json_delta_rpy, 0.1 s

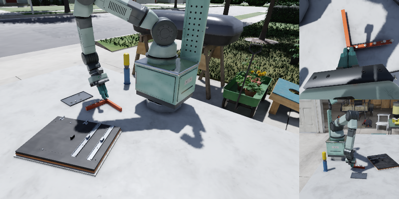R 195 -258 32, 5 50 -87, 99 -11 -1, 6. Camera 778 489 527, -70 -53 -48, -61 79 3

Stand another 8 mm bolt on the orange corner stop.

{"arm": {"grip": 0.14}}
